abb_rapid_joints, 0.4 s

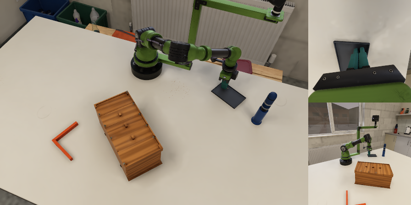R joints -44 61 71 108 -91 74 45, -23 422 16, 1 7 -100, -98 20 0, 6. Camera 871 370 1014, -54 -20 -82, -36 93 1
MoveAbsJ [-43.6,61.5,70.5,108.5,-91.5,74.0,45.0], vmax, fine, tool0;
g_MoveTo 6.0;

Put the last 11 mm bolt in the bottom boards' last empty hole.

MoveAbsJ [-43.0,60.7,72.3,107.1,-90.2,77.3,41.4], vmax, fine, tool0;
g_MoveTo 0.0;
